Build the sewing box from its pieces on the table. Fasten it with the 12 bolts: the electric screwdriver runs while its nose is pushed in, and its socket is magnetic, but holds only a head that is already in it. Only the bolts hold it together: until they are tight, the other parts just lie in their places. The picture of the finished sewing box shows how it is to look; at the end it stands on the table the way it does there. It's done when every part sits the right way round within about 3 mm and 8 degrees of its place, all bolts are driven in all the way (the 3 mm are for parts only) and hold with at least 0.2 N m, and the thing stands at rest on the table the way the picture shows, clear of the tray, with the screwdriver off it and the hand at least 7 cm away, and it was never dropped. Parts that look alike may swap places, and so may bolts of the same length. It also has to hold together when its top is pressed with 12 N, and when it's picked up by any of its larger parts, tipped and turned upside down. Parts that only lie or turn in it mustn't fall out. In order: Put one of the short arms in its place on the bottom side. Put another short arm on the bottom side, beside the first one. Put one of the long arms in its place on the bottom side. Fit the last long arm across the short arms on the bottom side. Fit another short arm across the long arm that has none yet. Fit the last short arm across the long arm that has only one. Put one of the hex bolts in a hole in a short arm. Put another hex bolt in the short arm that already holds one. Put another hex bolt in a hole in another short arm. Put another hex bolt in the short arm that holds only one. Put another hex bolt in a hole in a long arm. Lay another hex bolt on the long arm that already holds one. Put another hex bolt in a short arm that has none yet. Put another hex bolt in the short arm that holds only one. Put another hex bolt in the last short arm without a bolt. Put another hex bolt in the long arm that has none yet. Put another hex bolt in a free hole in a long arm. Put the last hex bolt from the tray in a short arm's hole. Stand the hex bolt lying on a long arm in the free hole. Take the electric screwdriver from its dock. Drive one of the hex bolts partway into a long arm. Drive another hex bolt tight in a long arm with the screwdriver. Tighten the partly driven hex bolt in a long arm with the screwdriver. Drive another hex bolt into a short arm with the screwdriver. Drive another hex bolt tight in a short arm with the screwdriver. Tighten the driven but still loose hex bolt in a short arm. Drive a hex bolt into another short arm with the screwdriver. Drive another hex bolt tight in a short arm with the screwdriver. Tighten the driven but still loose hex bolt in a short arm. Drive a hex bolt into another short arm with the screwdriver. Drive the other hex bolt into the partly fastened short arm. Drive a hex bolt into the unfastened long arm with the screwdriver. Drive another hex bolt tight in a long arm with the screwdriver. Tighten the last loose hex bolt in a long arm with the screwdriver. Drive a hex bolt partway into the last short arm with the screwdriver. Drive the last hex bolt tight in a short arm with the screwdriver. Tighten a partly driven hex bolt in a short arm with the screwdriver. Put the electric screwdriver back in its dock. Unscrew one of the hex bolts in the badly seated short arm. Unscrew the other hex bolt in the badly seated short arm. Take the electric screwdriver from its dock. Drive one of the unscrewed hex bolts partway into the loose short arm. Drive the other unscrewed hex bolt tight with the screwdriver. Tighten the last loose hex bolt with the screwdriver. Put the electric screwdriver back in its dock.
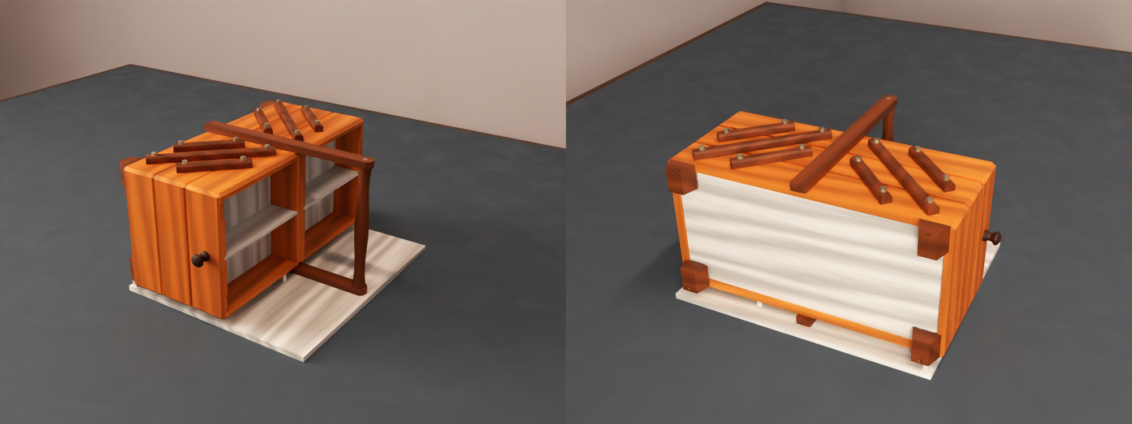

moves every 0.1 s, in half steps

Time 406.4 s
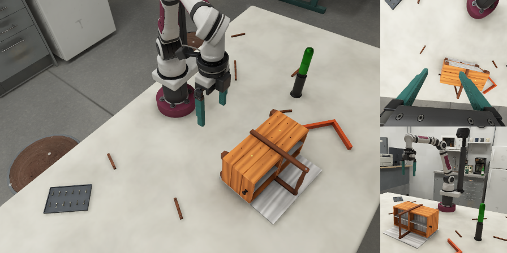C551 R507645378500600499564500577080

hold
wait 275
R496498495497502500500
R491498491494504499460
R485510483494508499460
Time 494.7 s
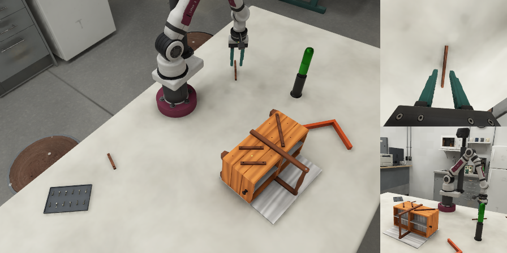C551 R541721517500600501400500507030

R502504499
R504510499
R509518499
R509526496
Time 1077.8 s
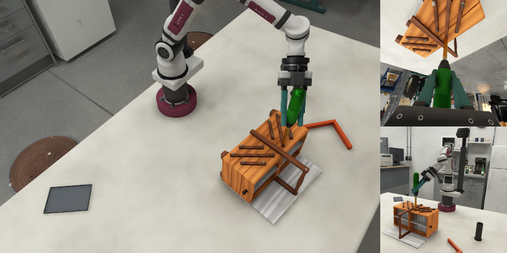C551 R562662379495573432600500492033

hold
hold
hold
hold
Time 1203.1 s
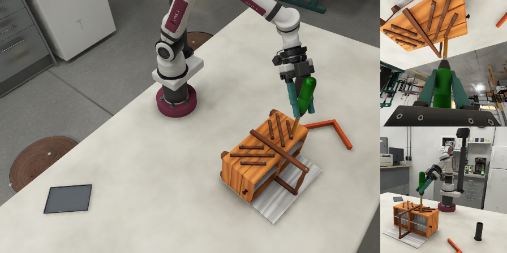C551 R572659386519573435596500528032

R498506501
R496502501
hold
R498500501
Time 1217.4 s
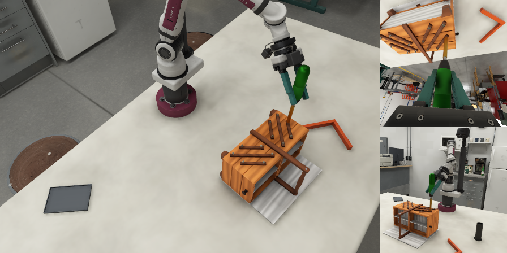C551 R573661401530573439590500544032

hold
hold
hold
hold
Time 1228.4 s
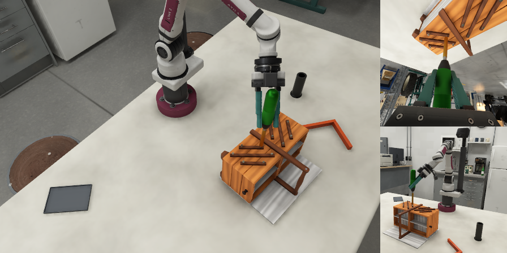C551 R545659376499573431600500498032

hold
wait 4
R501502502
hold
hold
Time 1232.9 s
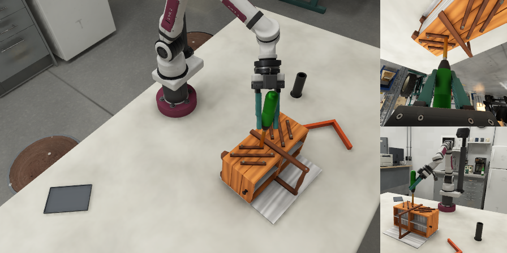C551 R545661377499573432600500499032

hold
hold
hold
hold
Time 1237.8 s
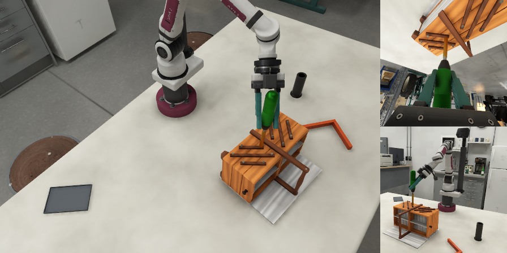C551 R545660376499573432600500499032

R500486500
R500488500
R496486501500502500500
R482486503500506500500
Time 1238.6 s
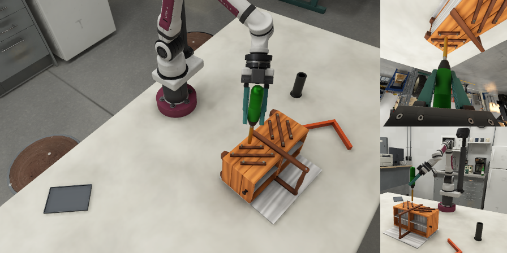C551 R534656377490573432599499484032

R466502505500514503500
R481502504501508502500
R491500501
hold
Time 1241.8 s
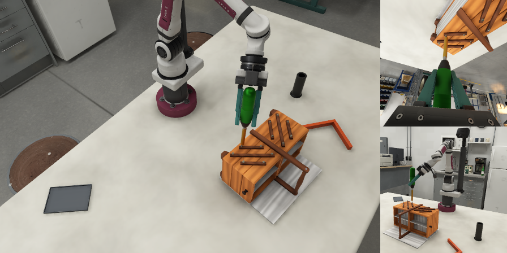C551 R530658377486573433598500479032

R496506498
R499504498
R500506500
hold
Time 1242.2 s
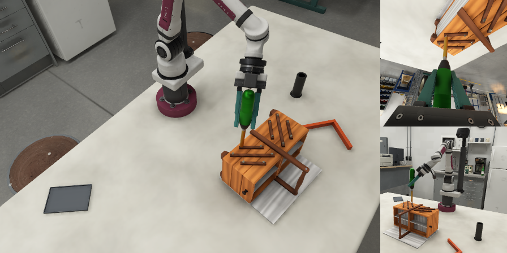C551 R529659377486573433598500479032

R501502502
hold
hold
hold
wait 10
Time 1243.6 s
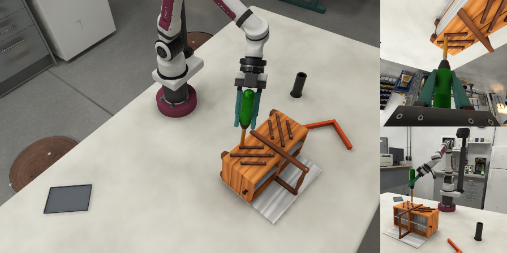C551 R530659377486573433598500479032

hold
hold
R500504500
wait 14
R501502502
hold
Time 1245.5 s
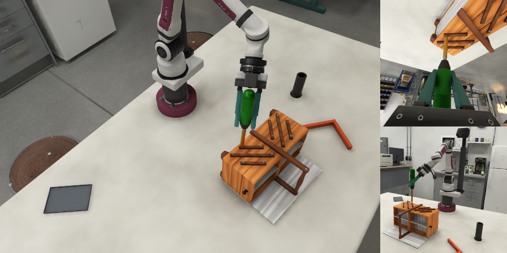C551 R530659377485573433598500479032

R501502502
hold
hold
hold
hold
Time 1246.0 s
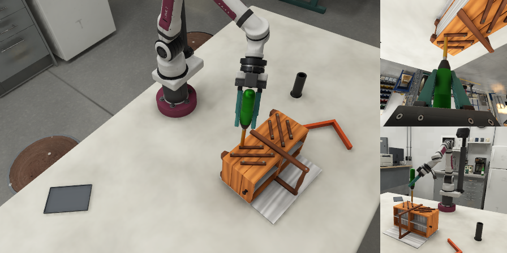C551 R530659377485573433598500479032

R500504500
R500506500
R500508500
R499508498
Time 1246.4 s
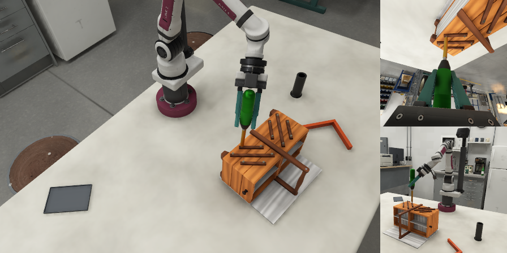C551 R530660377485573433598500479032

hold
R502508499
hold
hold
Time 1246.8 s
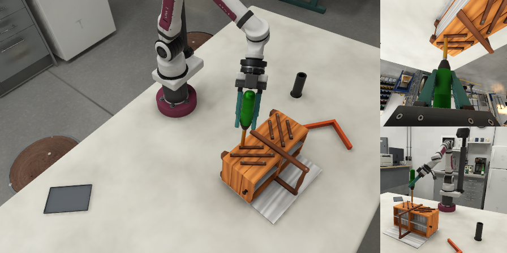C551 R530660377486573433598500479032

hold
hold
hold
hold
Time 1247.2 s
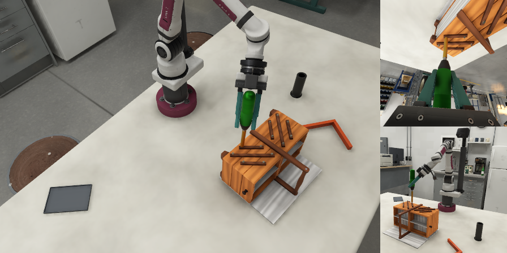C551 R530661377485573433598501479032

hold
hold
hold
hold
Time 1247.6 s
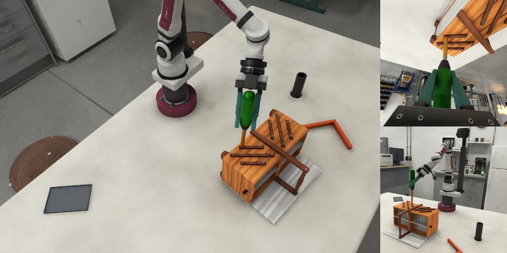C551 R530661377485573433598501479032

R500504497
R500506497
R499506498
R500506500499500498500
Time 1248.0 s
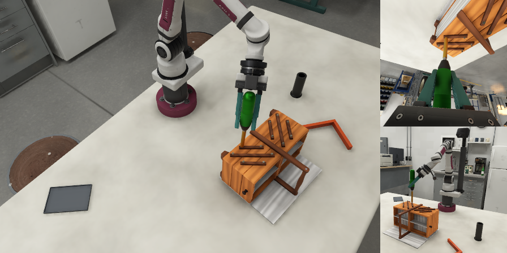C551 R530661377485573433598501479032

hold
hold
R499504498
hold
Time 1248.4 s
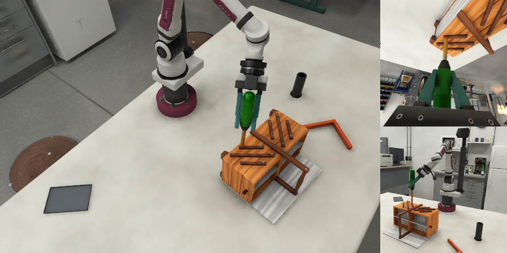C551 R530661377486573433598500479032

hold
hold
hold
R500504500
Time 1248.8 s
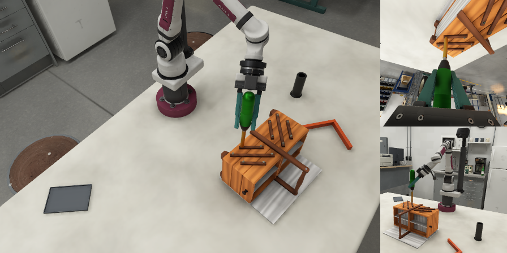C551 R530661377486573433598500479032

hold
hold
hold
R499506498
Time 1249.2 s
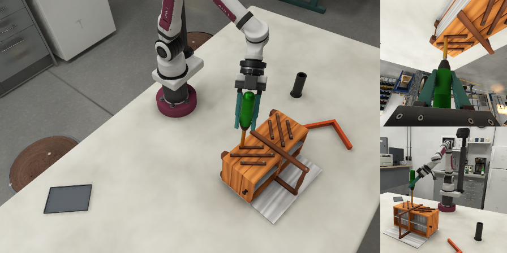C551 R530661377486573433598500479032

hold
hold
R498504501
hold
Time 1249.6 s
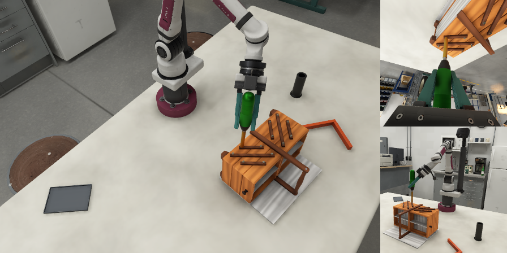C551 R530661377486573433598500479032

hold
hold
hold
hold
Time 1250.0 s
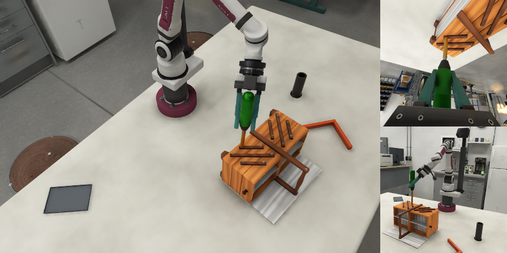C551 R530661377486573433598500479032

R500504500
hold
hold
hold
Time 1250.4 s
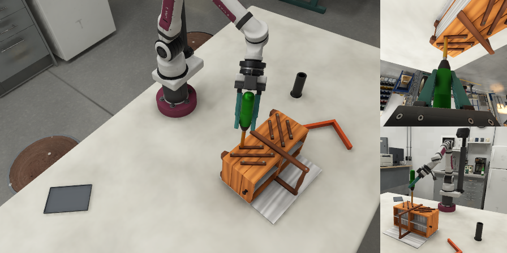C551 R530661377486573433598500479032

hold
hold
hold
hold
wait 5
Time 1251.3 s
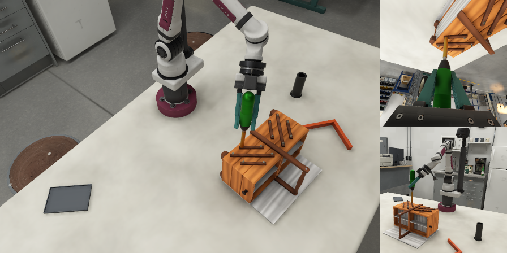C551 R530661377486573433598500479032

hold
hold
hold
hold
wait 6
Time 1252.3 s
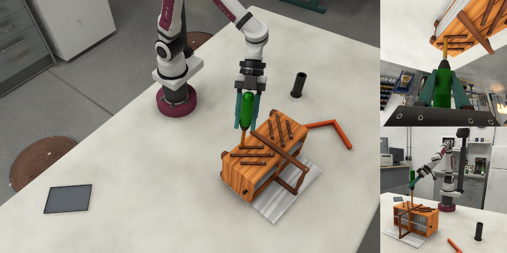C551 R530661377486573433598500479032

hold
hold
hold
R500506500
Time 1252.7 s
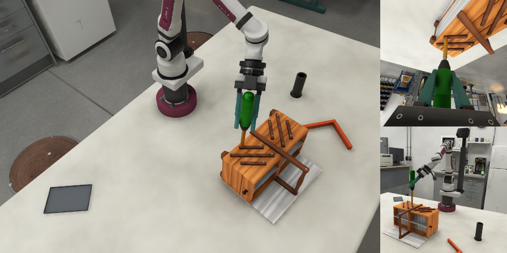C551 R530661377486573433598500479032

hold
R500506500
hold
hold
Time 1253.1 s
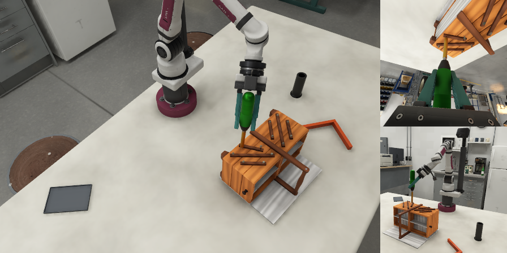C551 R530662377486573433598500479032

hold
hold
hold
hold
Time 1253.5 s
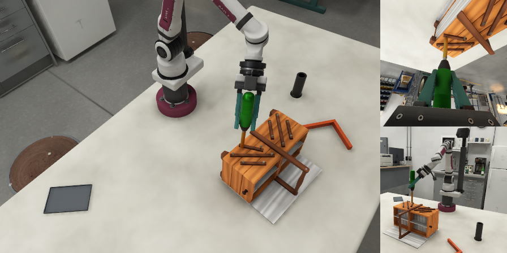C551 R530662377486573433598500479032

hold
hold
hold
hold
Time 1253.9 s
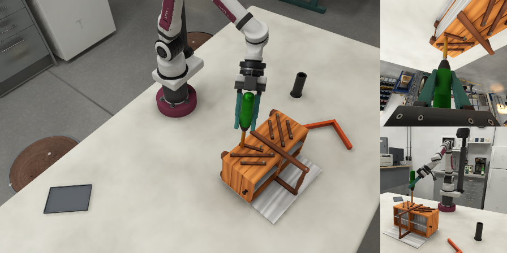C551 R530662377486573433598500479032

hold
hold
hold
hold
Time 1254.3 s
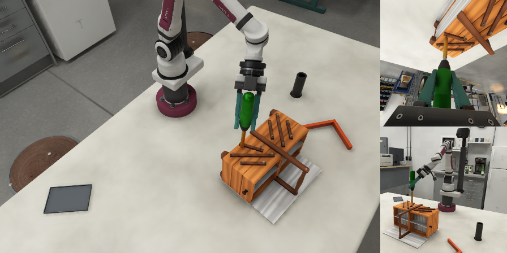C551 R530662377486573433598500479032

hold
hold
hold
hold
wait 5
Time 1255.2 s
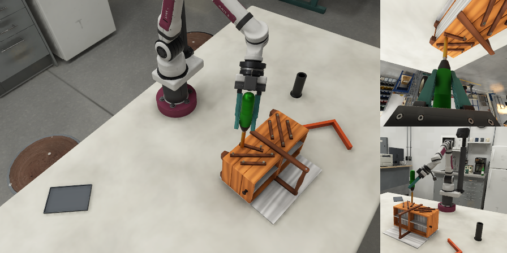C551 R530662377486573433598500479032

hold
hold
hold
hold
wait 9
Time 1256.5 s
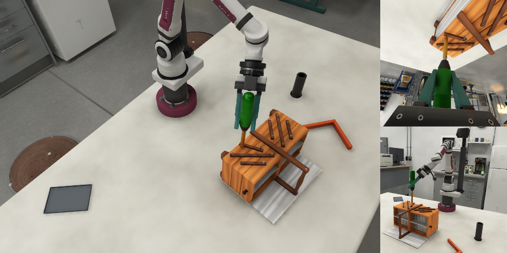C551 R530662377486573433598500479032

hold
hold
hold
hold
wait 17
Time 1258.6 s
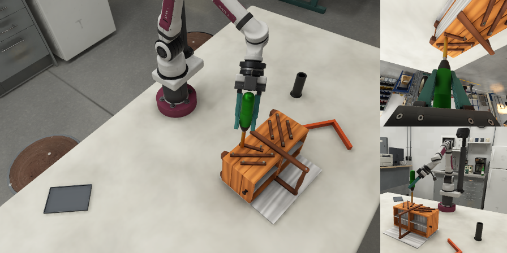C551 R530662377486573433598500479032

hold
hold
hold
hold
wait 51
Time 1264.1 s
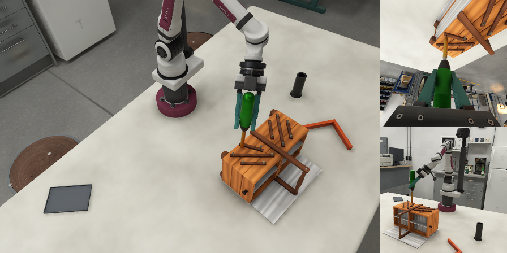C551 R530662377486573433598500479032

hold
hold
hold
hold
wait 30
